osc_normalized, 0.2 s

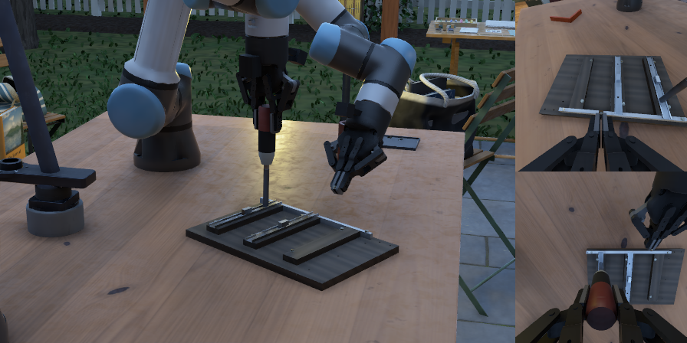R 358 134 955, 1 2 -100, 87 -50 0, 31. L 495 139 847, -26 -66 -70, -91 41 -5, 2. Camera 687 -1263 1324, -23 92 -31, 97 24 0

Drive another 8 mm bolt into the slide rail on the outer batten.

[0.000, 0.000, 0.020, 0.000, 0.000, 0.000, 0.77, -0.033, -0.159, -0.055, -0.039, 0.091, 0.074, 1.00]
